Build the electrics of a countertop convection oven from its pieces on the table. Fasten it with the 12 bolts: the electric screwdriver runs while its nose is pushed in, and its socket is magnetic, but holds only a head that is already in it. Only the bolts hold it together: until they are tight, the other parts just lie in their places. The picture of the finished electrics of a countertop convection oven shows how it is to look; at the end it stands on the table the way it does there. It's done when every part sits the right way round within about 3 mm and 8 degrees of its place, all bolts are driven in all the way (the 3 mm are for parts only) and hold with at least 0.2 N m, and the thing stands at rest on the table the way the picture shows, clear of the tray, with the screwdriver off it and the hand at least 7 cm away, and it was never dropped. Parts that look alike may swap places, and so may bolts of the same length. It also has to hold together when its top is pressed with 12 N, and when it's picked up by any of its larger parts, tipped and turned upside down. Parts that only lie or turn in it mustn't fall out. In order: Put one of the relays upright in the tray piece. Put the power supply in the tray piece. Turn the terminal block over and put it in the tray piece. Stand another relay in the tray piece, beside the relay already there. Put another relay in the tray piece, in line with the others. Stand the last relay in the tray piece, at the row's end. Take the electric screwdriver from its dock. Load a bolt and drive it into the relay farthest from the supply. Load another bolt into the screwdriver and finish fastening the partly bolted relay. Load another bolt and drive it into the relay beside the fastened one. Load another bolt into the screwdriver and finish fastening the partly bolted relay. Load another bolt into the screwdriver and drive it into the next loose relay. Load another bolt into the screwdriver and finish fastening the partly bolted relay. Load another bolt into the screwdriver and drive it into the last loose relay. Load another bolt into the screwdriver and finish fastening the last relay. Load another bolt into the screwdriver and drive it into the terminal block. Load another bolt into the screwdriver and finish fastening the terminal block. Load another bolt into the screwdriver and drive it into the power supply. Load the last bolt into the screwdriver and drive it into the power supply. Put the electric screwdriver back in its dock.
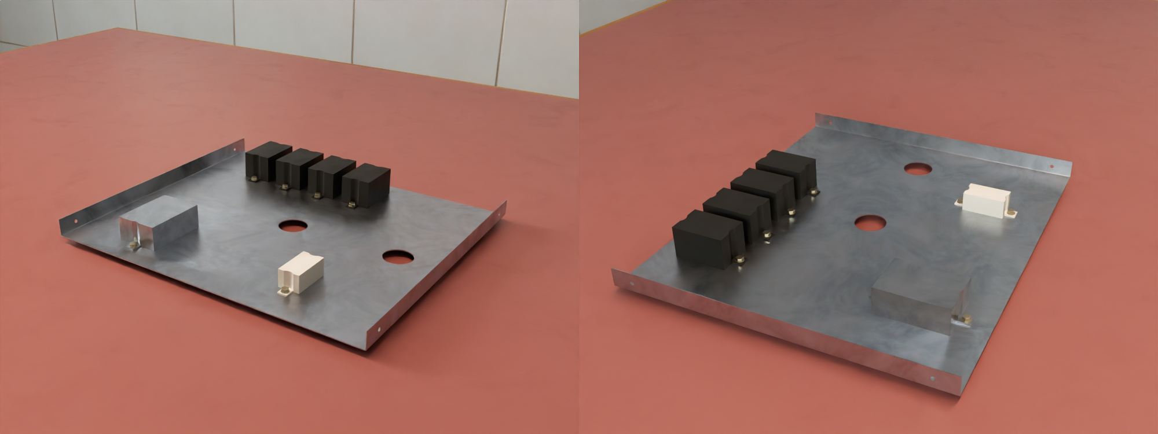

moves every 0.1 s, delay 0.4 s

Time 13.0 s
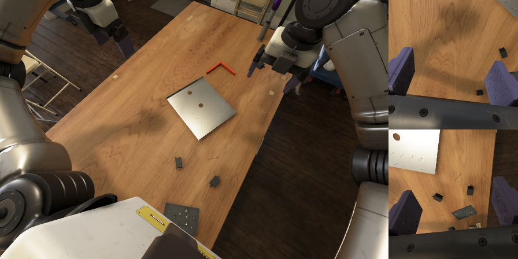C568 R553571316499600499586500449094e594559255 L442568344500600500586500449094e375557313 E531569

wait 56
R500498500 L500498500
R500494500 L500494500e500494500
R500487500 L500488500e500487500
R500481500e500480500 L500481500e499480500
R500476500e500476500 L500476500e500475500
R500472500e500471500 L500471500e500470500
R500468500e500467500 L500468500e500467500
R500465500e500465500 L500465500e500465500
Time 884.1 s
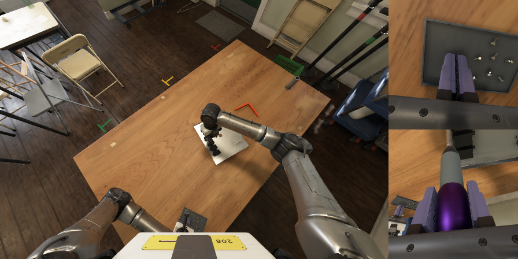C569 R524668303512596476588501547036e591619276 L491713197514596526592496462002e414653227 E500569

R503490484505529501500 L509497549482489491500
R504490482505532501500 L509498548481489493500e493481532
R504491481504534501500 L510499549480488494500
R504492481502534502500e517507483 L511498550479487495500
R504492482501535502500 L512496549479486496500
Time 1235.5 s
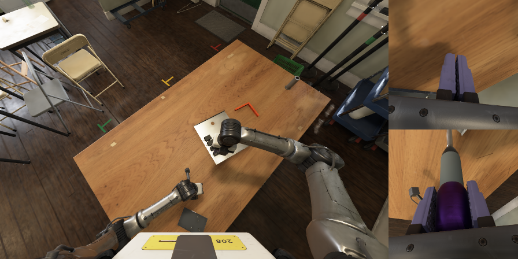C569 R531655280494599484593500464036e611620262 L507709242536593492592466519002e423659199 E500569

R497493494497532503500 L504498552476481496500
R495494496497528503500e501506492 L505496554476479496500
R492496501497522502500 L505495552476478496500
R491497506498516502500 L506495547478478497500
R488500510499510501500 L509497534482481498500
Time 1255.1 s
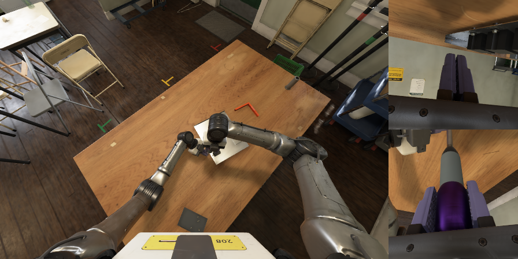C569 R522655283501597475600500504036e599616274 L519705286568562460551500586002e452656234 E500569

R500499501
R500499500500497499500
hold
R500499500
hold
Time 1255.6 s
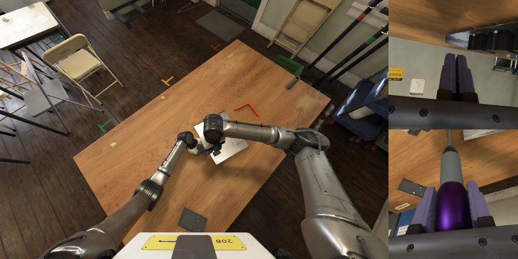C569 R523655284511597478588501547036e597612278 L519705286568562460551500586001e452655234 E500569

hold
hold
hold
L500500500
hold
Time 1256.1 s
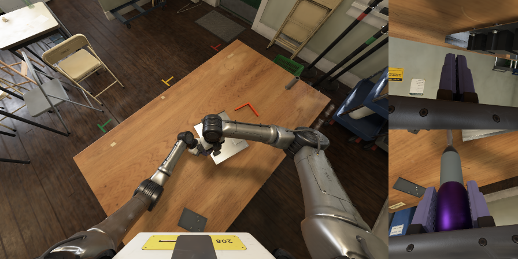C569 R523655284511597478588501548036e597612278 L519705286568562460551500586001e452655234 E500569

hold
hold
hold
hold
hold
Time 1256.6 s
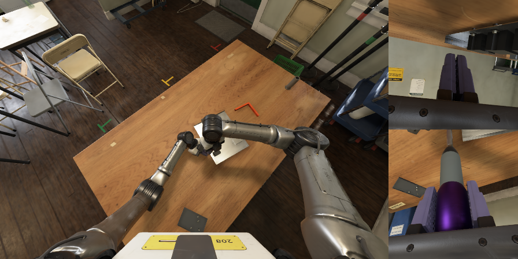C569 R522655284511597478588501548036e597612278 L519705286568562460551500586001e452655234 E500569

hold
hold
hold
hold
hold
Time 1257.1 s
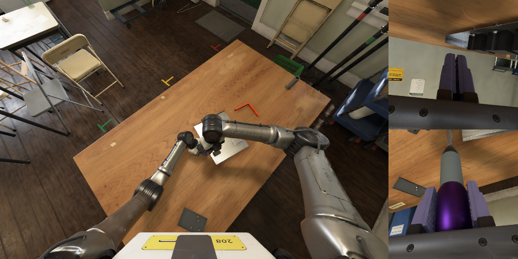C569 R522655284511597478588501547036e597612278 L519705286568562460551500586001e452655234 E500569

hold
hold
hold
hold
hold
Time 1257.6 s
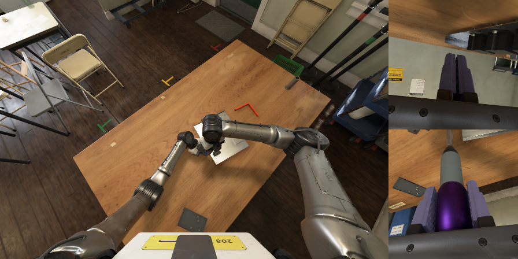C569 R523655284511597477588501547036e597612278 L519705286568562460551500586001e452655234 E500569

hold
hold
hold
hold
hold
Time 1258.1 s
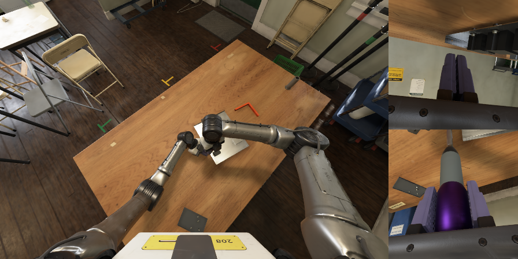C569 R522655284511597478588501548036e597612278 L519705286568562460551500586001e452655234 E500569

hold
hold
hold
hold
hold
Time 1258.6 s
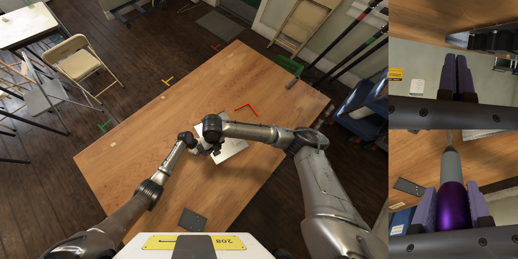C569 R522655284512597478588500548036e597612278 L519705286568562460551500586001e452655234 E500569

hold
hold
hold
hold
hold
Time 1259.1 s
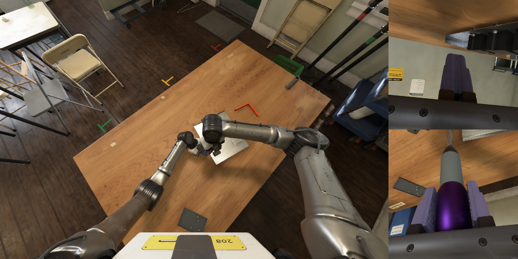C569 R523655284512597478588501547036e597612278 L519705286568562460551500586000e452655234 E500569

hold
hold
hold
R500501500500500500500
R500500500
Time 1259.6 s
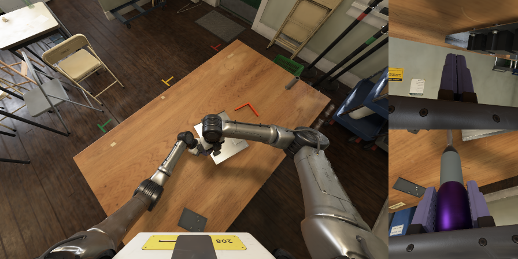C569 R522655284512597478588500548036e597612278 L519705286568562460551500586000e452655234 E500569

hold
hold
hold
hold
L500500500500500500516
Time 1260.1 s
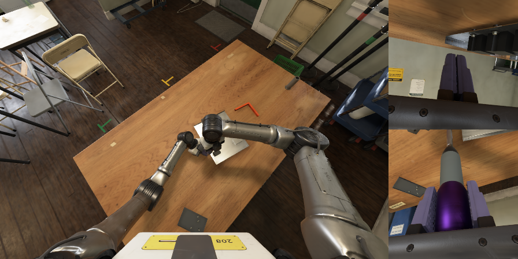C569 R523655284511597477588501547036e597612278 L519705286568562460551500586000e452655234 E500569

hold
hold
hold
hold
hold
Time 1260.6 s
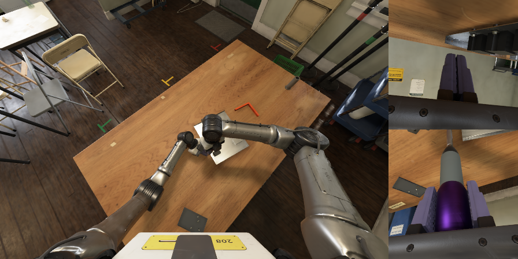C569 R523655284512597477588500547036e597612278 L519705286567562460551500586000e452655234 E500569

hold
R501498500 L498500502
R502498498 L494500504
R504496496e505493501 L489500505
R506495494e508490502 L485499503501501501492
R509495494 L485500494503502503500
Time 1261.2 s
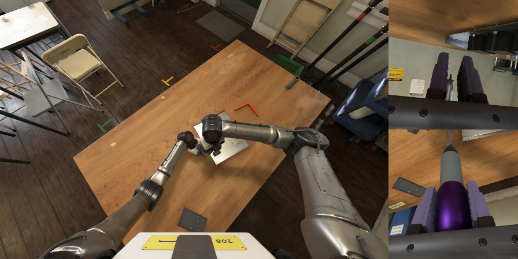C569 R523655283512597477588501547036e597612278 L519705286568562460551500586016e452655234 E500569

R512496495 L487502482505503505500
R516498499 L492503467507504506500
R519501504 L497503457508506508500
R520504510 L500502451509507509500
R521507514 L499502450509507509500
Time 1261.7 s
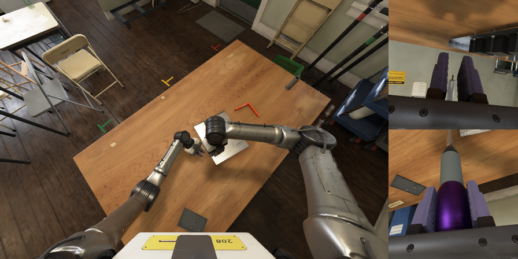C569 R527653281512597478588500547036e601609277 L512705282563568462553498585006e447657231 E500569

R522510517 L496503450509506509500
R522512519 L494503450509506509500
R521512518 L495502450509506509500e483498466
R518512515 L497501449509507510500
R514510510 L498501449509507510500
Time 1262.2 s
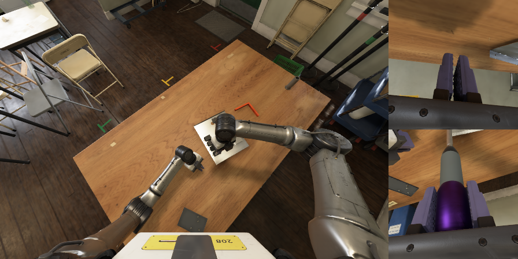C569 R537657286511597477588501547036e610607273 L511706260549581467562494578006e439660211 E500569

R509508506 L498501449509506509500
R505505503 L497500450509506509500
R502503502 L495500450509506509500
L495501451509507510500e491493472
L496503451509507510500
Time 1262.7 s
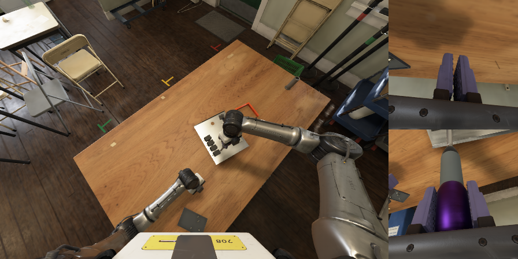C569 R545663293511597477588501547036e614607270 L509708233530593477572493569006e432659192 E500569

L496503452509506509500
L498501452509506509500
L499501455509506509500e500492477
L499503458508506509500
L498507467507505507500
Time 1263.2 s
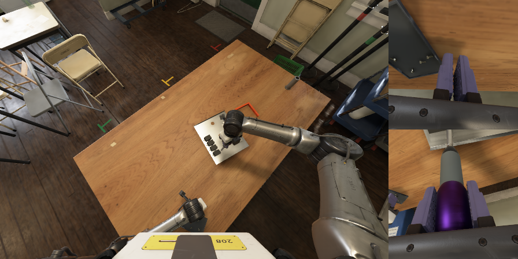C569 R546664293511597477588501547036e614607270 L506708208512599491580496560006e428655176 E500569

L499509475505503505500
L499508485
L500506494501501501500
L499504499
hold
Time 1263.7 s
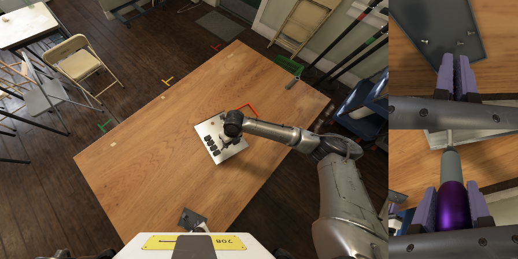C569 R546664293511597477588501547036e614607270 L506711188498600504586499552006e428651166 E500569

hold
hold
hold
hold
hold
hold
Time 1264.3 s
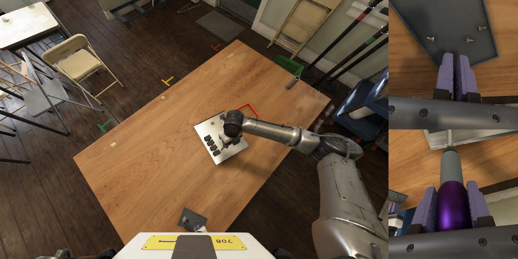C569 R546664293511597477588501547036e614607270 L505712186497600505586500551006e429651166 E500569

hold
hold
hold
hold
hold
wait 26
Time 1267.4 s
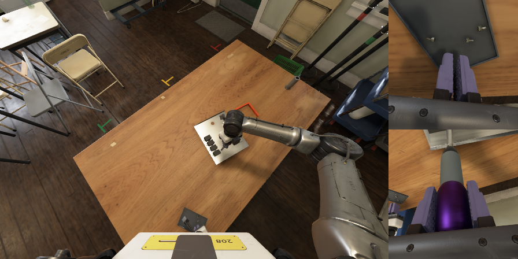C569 R546664293511597477588501547036e614607270 L505712186497600505586500551006e429651166 E500569

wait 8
R500500501 L500501501502500502500
L499503502506501503500
R500502500 L499505504510502505500e505502503
R499503500 L498506504513502507500
R499504500 L499506504513502507500
R499505501 L499504502510502506500
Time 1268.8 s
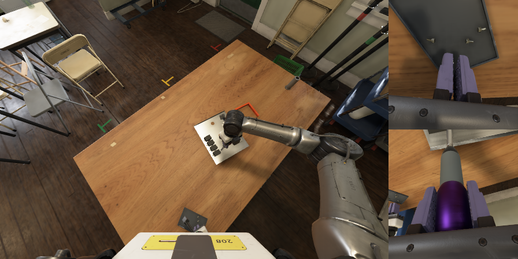C569 R546664293511597477588501547036e614607270 L505713187495599509586500551006e429651166 E500569

R499506501 L499502502506501504500
R499506501
R499506501 L500501501
R499506500 L501502500
R499505500 L501503500
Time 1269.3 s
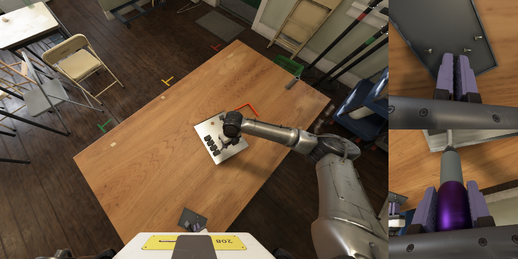C569 R545667293511597477588501547036e613608270 L505715188486595527588500548006e433652166 E500569

R500504499 L500504501
R500503499 L499505501
L500506501
R500500500 L500505500
R500500500 L501503500
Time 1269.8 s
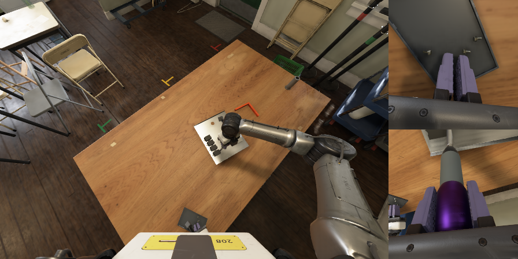C569 R545671293511597477588501547036e612610269 L505717189485595528588500548006e433652166 E500569

L500502500
L500502500
hold
R500499501
L500500500500500500494
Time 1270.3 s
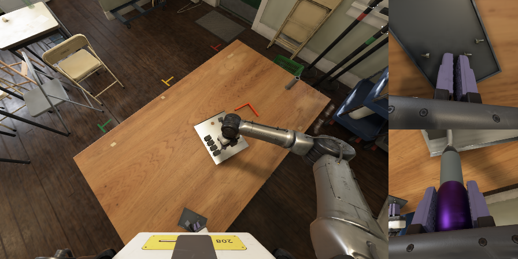C569 R545671293511597477588501547036e612610269 L505719188485595528588500548006e434652167 E500569

hold
hold
hold
hold
hold
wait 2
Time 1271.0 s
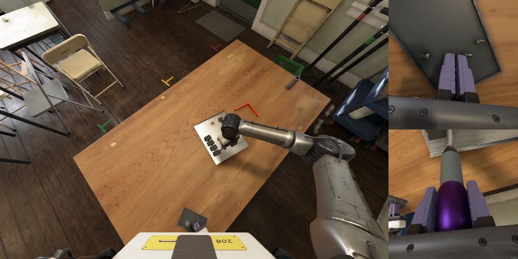C569 R545671293511597477588501547036e612610269 L505719188485595528588500548002e434652167 E500569

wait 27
R500500500
hold
R500501500
hold
hold
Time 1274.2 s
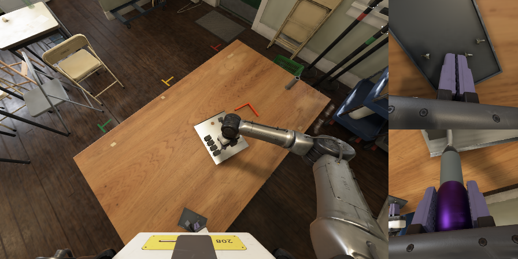C569 R545671293511597477588501547036e612610269 L505719188485595528588500548002e434652167 E500569

R501499501
R501500501
hold
R500501501
Re499498502
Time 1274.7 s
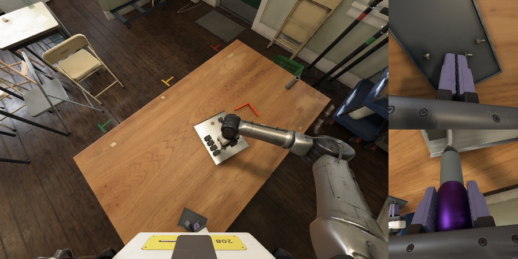C569 R545672293511597477588501547036e612611269 L505719188485595528588500548002e434652167 E500569

R500502500
hold
R499503499
hold
hold
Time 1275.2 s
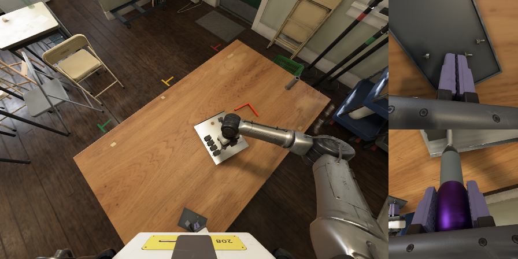C569 R545672293511597477588501547036e612610269 L505719188485595528588500548002e434652167 E500569

hold
hold
hold
hold
hold
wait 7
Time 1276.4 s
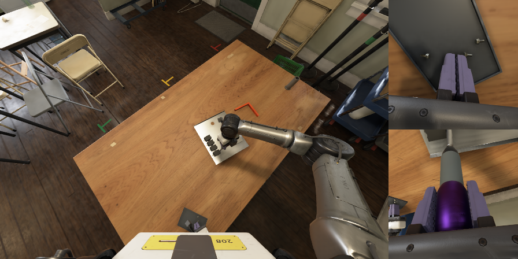C569 R545672293512597477588501547036e612610269 L505719189485595528588500548002e434652167 E500569

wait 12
R500501499
R500499499
R499499499
R499499499
R499498499
hold
hold
hold
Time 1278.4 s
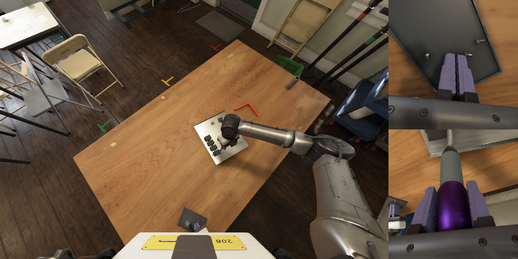C569 R545672293511597478588501547036e612610269 L505719188485595528588500548002e434652167 E500569

R500500501
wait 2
R499500501
R500501501
hold
R500501500
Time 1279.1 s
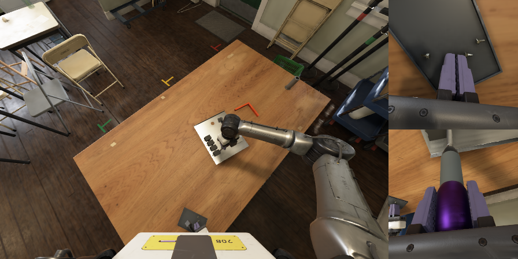C569 R545672293511597477588501547036e612610269 L505719188485595528588500548002e434652167 E500569

hold
hold
hold
hold
hold
